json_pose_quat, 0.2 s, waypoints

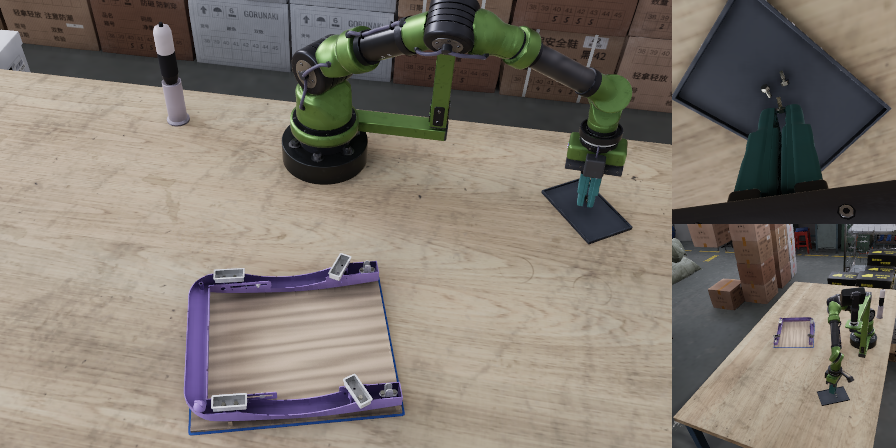R 67 500 37, 6 6 -100, 13 99 7, 6. Camera 1114 230 961, -69 -13 -71, -18 98 0
{"arm": {"position": [0.067, 0.500, 0.037], "rotation": [0.029, 0.067, 0.997, 0.034], "gripper": 0.006}}

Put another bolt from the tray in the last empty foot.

{"arm": {"position": [0.070, 0.492, 0.036], "rotation": [0.031, 0.145, 0.989, 0.025], "gripper": 0.004}}
